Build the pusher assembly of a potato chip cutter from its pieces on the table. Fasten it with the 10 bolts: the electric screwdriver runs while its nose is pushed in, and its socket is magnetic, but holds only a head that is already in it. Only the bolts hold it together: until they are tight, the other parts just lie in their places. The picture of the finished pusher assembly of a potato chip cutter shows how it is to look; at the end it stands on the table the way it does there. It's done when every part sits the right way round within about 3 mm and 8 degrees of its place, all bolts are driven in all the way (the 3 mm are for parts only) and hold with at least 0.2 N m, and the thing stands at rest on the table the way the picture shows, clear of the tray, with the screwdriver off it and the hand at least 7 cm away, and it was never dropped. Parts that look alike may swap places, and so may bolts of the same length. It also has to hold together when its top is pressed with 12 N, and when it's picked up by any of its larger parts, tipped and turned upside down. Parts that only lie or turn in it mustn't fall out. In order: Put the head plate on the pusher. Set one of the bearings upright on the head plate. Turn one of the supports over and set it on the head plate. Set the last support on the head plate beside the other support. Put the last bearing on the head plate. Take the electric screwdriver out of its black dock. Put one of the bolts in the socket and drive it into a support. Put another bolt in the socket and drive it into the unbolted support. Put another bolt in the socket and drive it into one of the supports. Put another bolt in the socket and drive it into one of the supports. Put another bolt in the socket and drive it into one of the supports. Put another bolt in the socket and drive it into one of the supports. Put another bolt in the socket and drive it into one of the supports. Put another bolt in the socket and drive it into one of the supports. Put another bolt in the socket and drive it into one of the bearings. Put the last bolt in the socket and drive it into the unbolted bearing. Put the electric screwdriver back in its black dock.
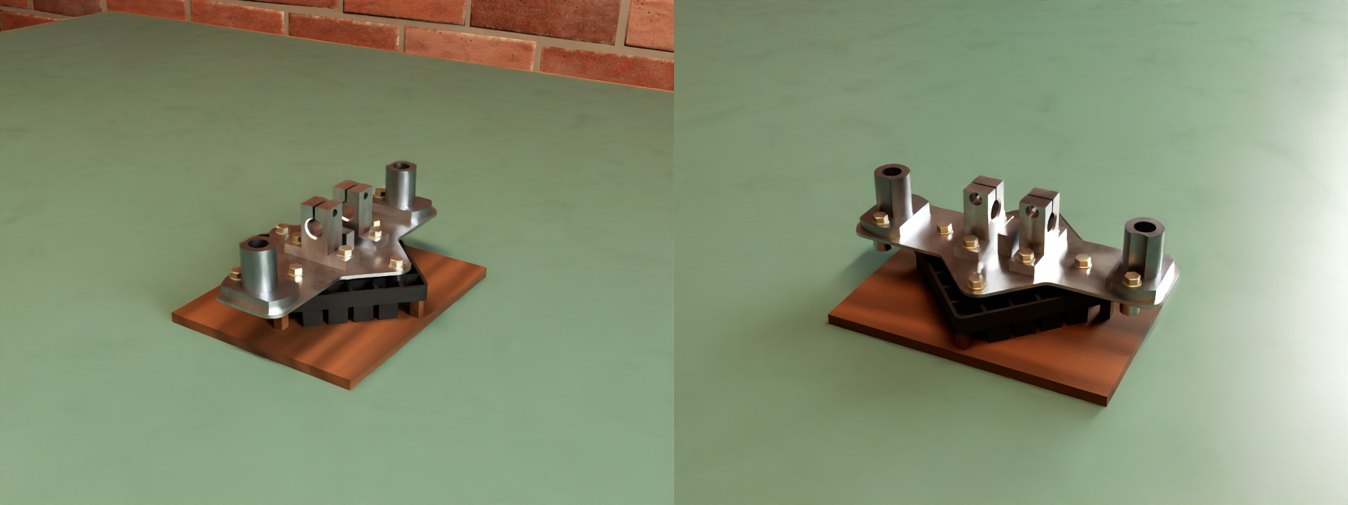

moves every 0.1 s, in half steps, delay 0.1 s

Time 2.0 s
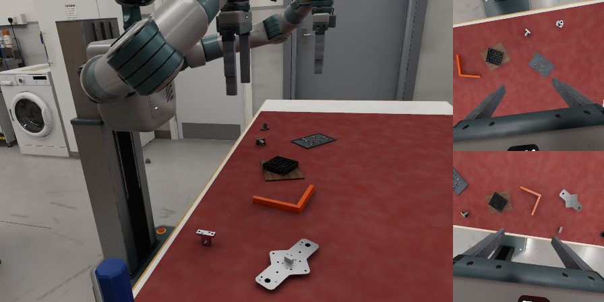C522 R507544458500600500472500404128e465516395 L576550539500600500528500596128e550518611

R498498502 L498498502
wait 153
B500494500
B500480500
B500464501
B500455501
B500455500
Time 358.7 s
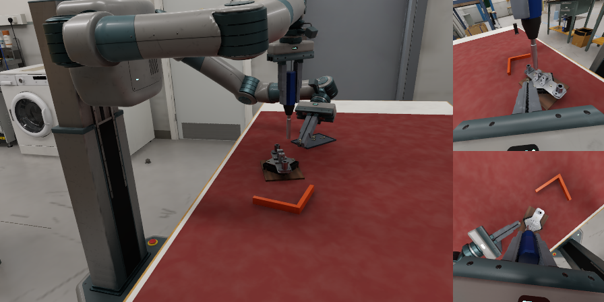C522 R547567504500600500410500457034e508508431 L556602509456549425414502551003e515578612

R538486565500442498500 L513482602488468508500
R536486565500442498500 L511482594486472508500
R536486567500440498500 L508484580488476506500e452498571
R536488567502440498500 L504488556490484504500
R536486565502442500500 L503490534494490504500
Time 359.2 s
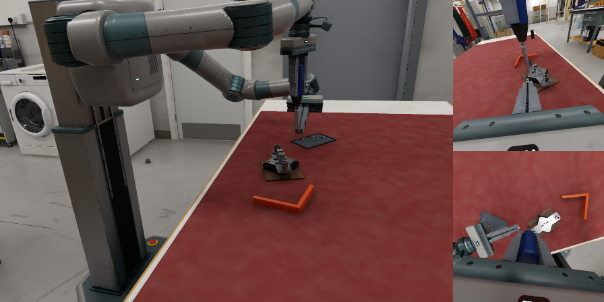C522 R556564520500600500439500421034e512506449 L559599530472540413405501531003e502579631

R534486557500448498500 L500492514
R527486549500454498500
R519490535500468498500
R509492520502480498500
R502494508
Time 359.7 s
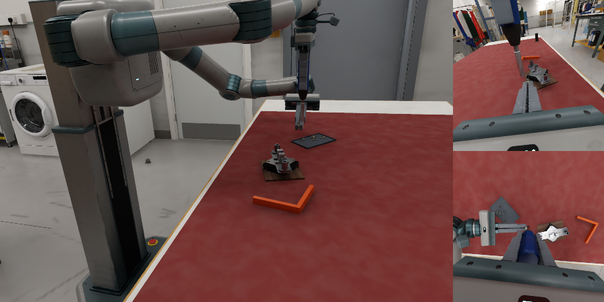C522 R563563532499600500470500405034e513504463 L559598534474538411404500528003e501579633

hold
R498494498500500500500
hold
hold
R496496500
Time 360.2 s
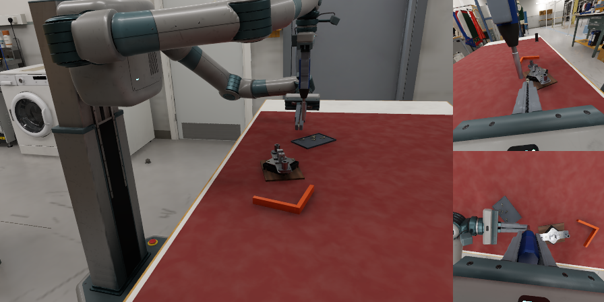C522 R564562532500600500472500404034e513504463 L559598534474538411404500528003e501579633

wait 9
R496496498
R494496498
R490498498
R486500500
R484500500
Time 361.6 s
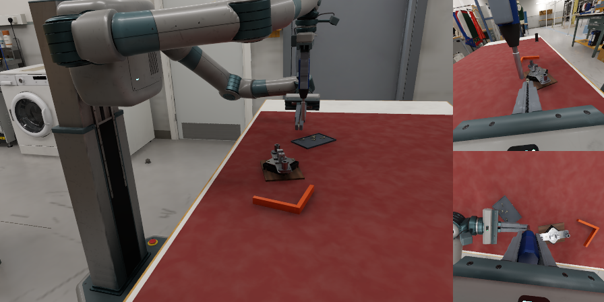C522 R563563532500600500472500404034e513504463 L559598534474538411404500528003e501579633

R484500500
R486498500
R488498500
R492498500
hold
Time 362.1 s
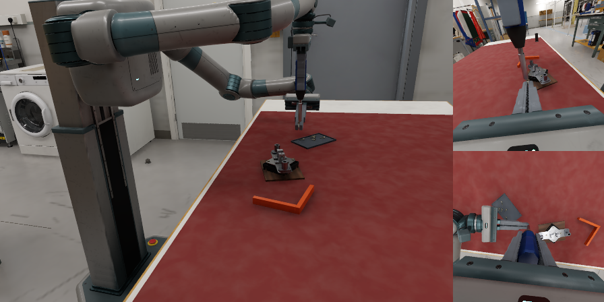C522 R560564533500600500472500404034e513505462 L559598534474538411404500528003e501579633

R496498498
R496498498
R496500498
hold
R498500498
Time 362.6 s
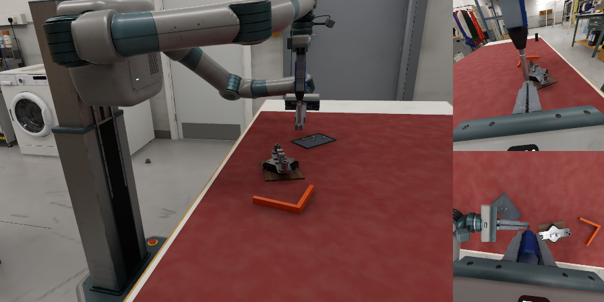C522 R560564533500600500472500404034e513505462 L559598534474538411404500528003e501579633

hold
R496496498
R496494498
hold
hold
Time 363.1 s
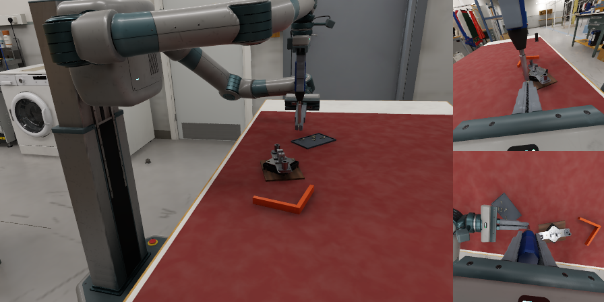C522 R560564533500600500472500404034e513505462 L559598534474538411404500528003e501579633

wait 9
R494498498
R494498496
R494498494
R494498496
R496498502
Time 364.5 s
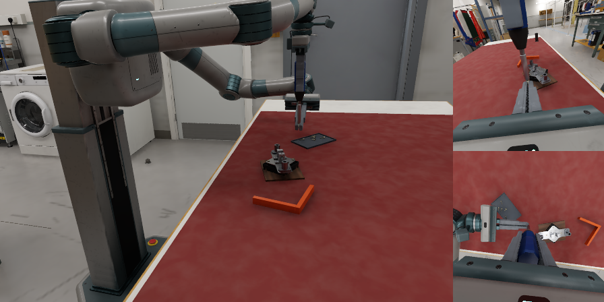C522 R560565532500600501472501404034e513505461 L559598534474538411404500528003e501579633

R498496508
R500496508
R500496506
hold
R498498496
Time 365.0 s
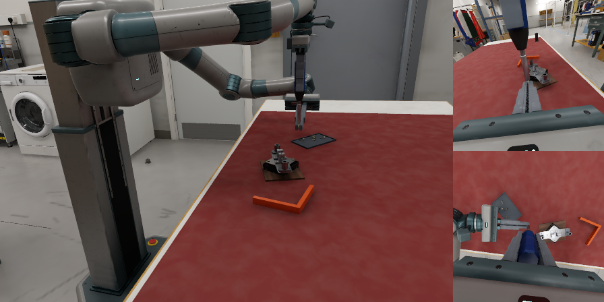C522 R560565534500600500472500404034e513505463 L559598534474538411404500528003e501579633

R496498490
R494498490
hold
R496498500500490500500
R498498500500470500500
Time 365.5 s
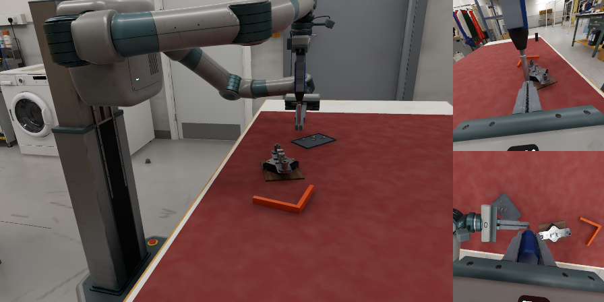C522 R560565533500600501473501404034e513505461 L559598533474538411404500528003e501579633

R498498500498448500500
R496500500500432500500
R496500498500428500500
R496500498500432500500
hold
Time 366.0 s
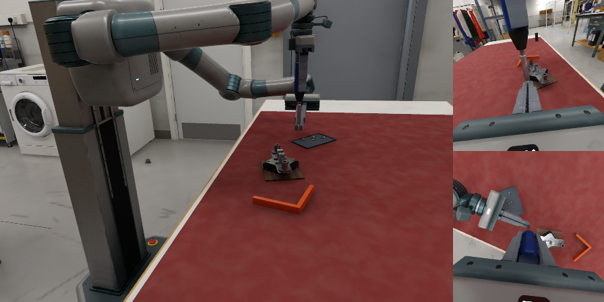C522 R560565533500600501516501401034e513505462 L559599534474538411404500528003e501579633

R496500498500508500500
R496500498498554500500
R496498498500584500500
R496498498500596500500
R496498496500604500500
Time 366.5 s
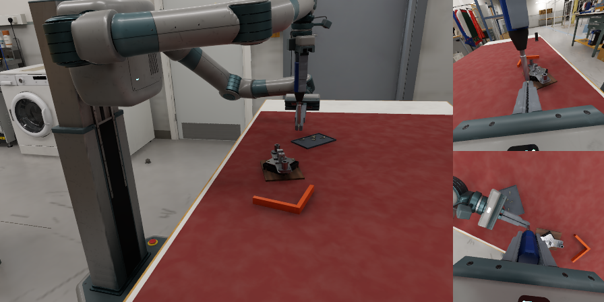C522 R560565533500600500493500400034e513505462 L559599534474538411404500528002e501579633

R496498498500606500500
R496500496500610500500
R496498498500580500500
R496498498500518500500
R498496500500460500500
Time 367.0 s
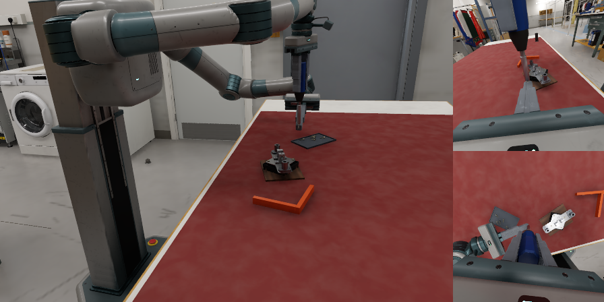C522 R560565533500600500428500431034e513505461 L559598534474538411404500528000e501579633

R498496498500428500500
R498494498500434500500
R496494498500458500500
hold
hold
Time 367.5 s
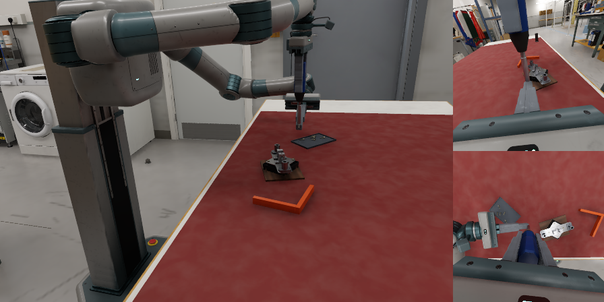C522 R560565533500600500460500408034e513505462 L559598534474538411404500528000e501579633

hold
hold
hold
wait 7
L498498500500500500515
L498500498500500500510
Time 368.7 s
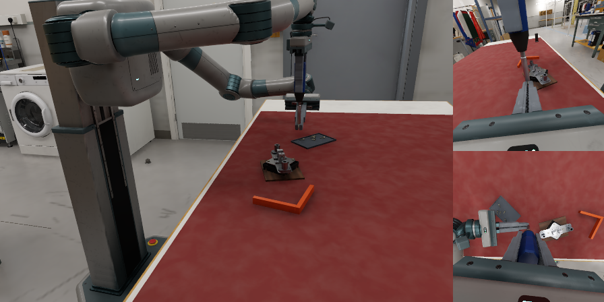C522 R560565533500600500461500408034e513505462 L559598534474537411404500528006e501579633

hold
R498494500
hold
R498492498 L498496502
R496490498 L498496504
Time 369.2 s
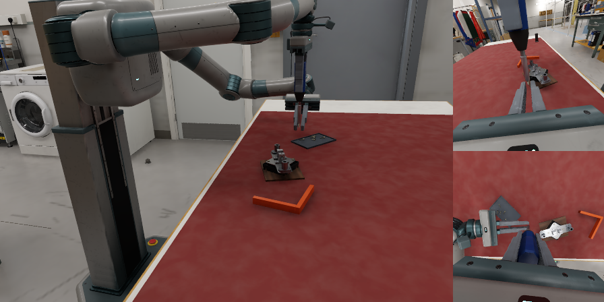C522 R560565533500600500461500408034e513505462 L559598534474537411404500528013e501579633

R494486494500504500500 L500500514504500500500
R488484488500512500500 L505504526508500500500
R479486475500524500500 L509510536518498502500
R471492459502538500500 L509516540530496503540
R462500445502550500500e496516432 L509520540544494505540
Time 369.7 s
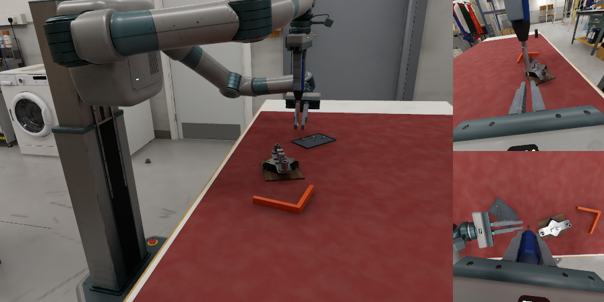C522 R557563529500600500449500414034e513504457 L561600540474546415404496527019e502575636

R454508437500558500500 L509522540556494504536
R450512435500560500500 L509522538564492504500
R450514435500562502500 L511520540566490502500
R450514435500564502500 L511516542566488502500
R452514433500564502500 L511512542566486500500
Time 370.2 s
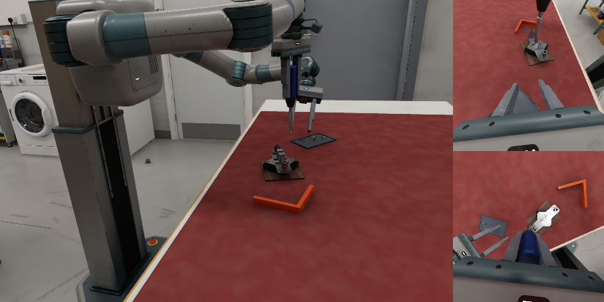C522 R547567515500600500415500447034e510507438 L564606549477579443403482515055e511563637

R452512433500562500500 L509510542568484498500
R452512431500558500500 L509508542568484496500
R452512435500552502500 L511510542566484494500
R456514439500544502500 L511512544566484494500
R465522451500532502500 L511516542566484492500
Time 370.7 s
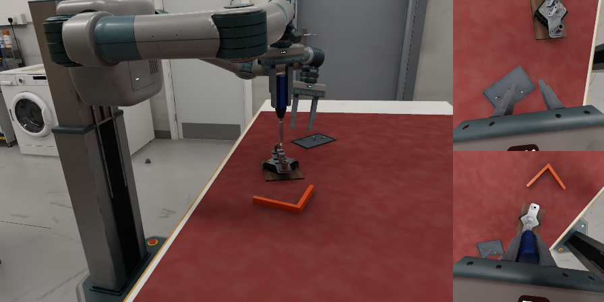C522 R537570500500600500401500488034e505510422 L567609558484598487402483492055e521556630

R475530465500520500500 L511518544566482490500e544476443
R483536480500510500500 L509518540560484488500e541474447
R490534492 L509516536552486489500e535474453
R494526498500502500500 L505510524538492491500e527480463
R496514500 L502504514524494493500
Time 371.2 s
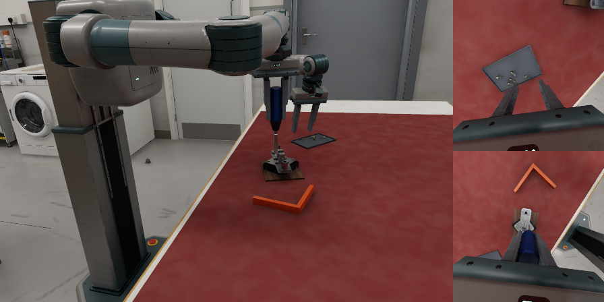C522 R534578496500600500400500497034e503515417 L569613567490595528403497476055e529550619

L500500508e512488486
R498500498
hold
hold
hold
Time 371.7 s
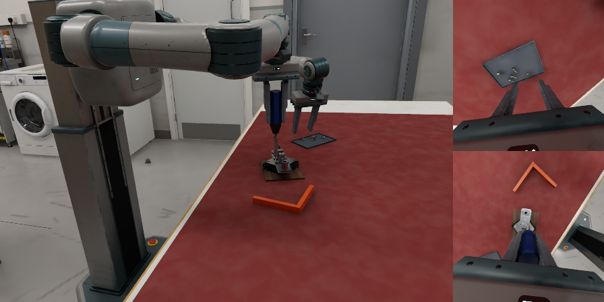C522 R534580496500600500400500498034e503516417 L570614568491594533403499475055e531549618

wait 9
R498498500 L498496498
R500498500
R500500500
hold
R498500498
R498500498
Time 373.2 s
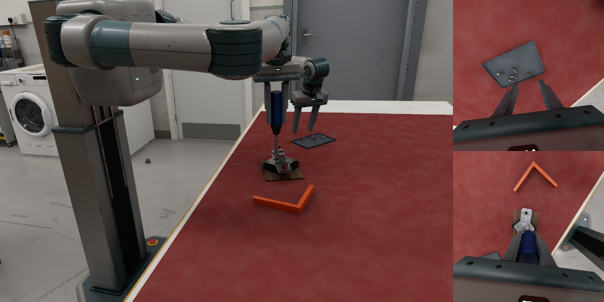C522 R535580496500600500400500498034e503517417 L570613568491594533403499475055e531549618

R498500498
R500500498
R500500500
R498500502
R496500504
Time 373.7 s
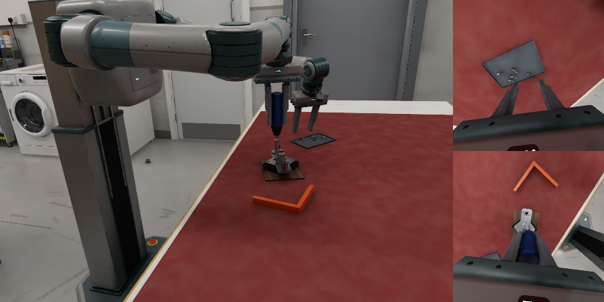C522 R535581496500600500400500498034e503517417 L570613568491594533403499475055e531549618

R494500502500500500500
R492500500
R492500496
R492500494
R496500492
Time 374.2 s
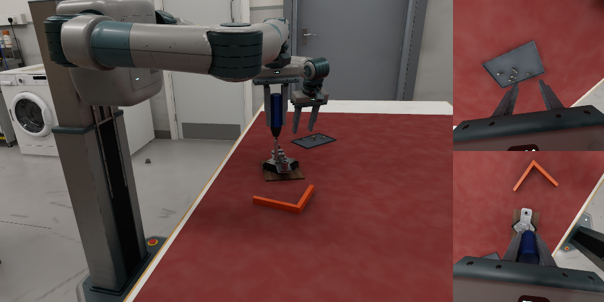C522 R534582496501600500400501498034e503518417 L570613568491594533403499475055e531549618

R500500494
R502500496
R502500500
R500498502
R498498502
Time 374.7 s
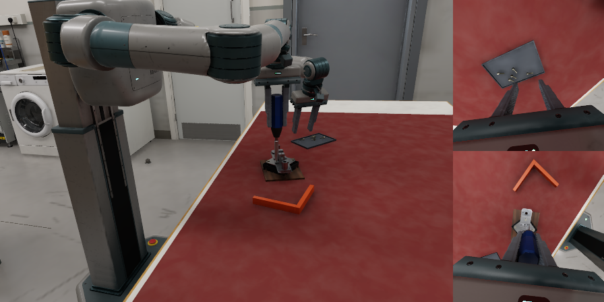C522 R535583496500600500400500498034e503518417 L570613568491594533403499475055e531549618

R496498502
R496498500
R496498498
hold
R496498498
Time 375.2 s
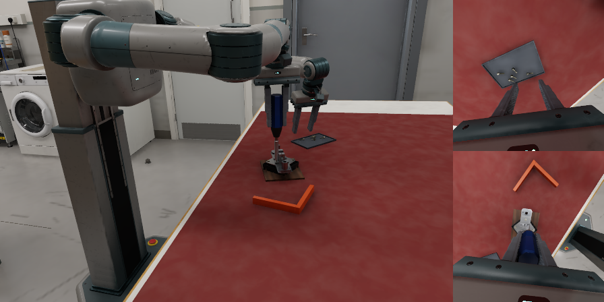C522 R535583496500600500400500498034e503518417 L570613568491594533403499475055e531549618

hold
hold
Re500520504
hold
hold
hold
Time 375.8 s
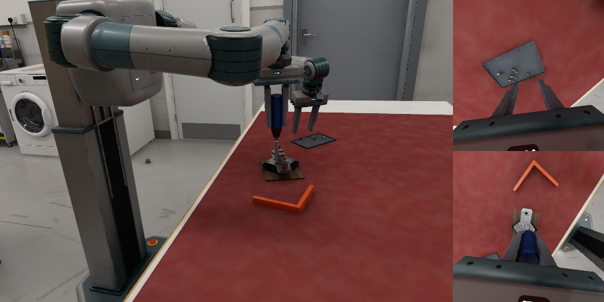C522 R535583496500600500400500498034e503520417 L570613568491594533403499475055e531549618

hold
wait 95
L498498498500500500460
R496500498 L496496496498502500460
L494496490494502500460
R498504498 L489490478484506502489
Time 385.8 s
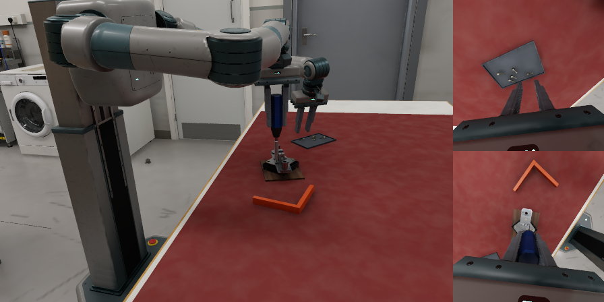C522 R535583496500600500400500498034e503520417 L570613568491594532403499475007e530549619

R498506498 L485484462474508507500
R498508498 L478478445460512509500
R496508498 L472474431450516509500
R496508498 L470474425444518510500
R496510500 L468476423442518508500
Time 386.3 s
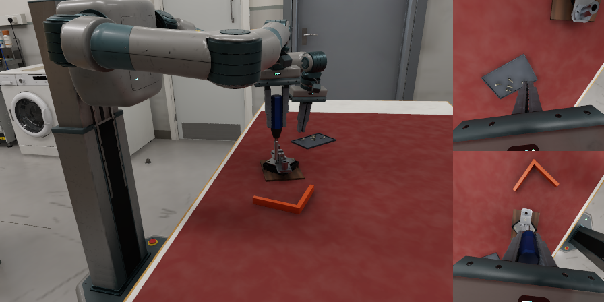C522 R535584496500600500400500498034e502521417 L566610557488599507402489486003e527550624

L468482421440518508500e473520533
R498510498 L468486421440518506500
R498510498 L470490421440518504500
R498512498 L470492421438516502500
L470496421438516500500
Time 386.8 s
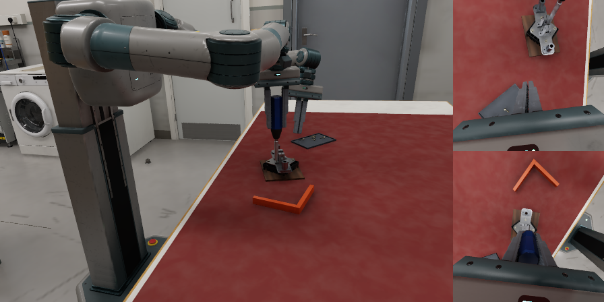C522 R535584496500600500400500498034e503521417 L559606540481592465402483507003e520556631

R496514498 L470500423438514498500
L470504423440514496500
R496514498 L472508425440512494500
L476512433446510493500
R498514498 L480518443456506495500
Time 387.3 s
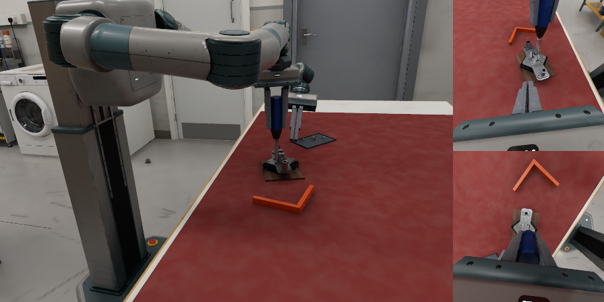C522 R535584496501600500400501498034e502521417 L552607522477567429403493525003e510570632

L483524452470504497500
L485532464482502498500
L489534474
L494534482
L496528488
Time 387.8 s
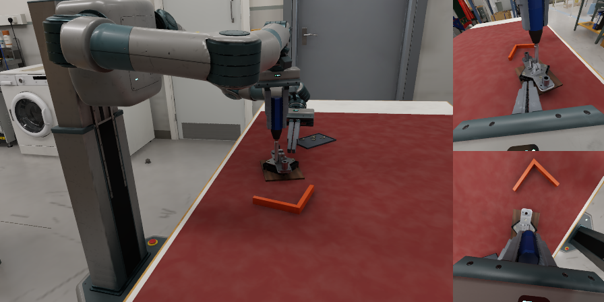C522 R535584496500600500400500498034e503522417 L549614514476553419404500528003e505579628

L498522492
L498518498
L498516500
L498512500
L498512498
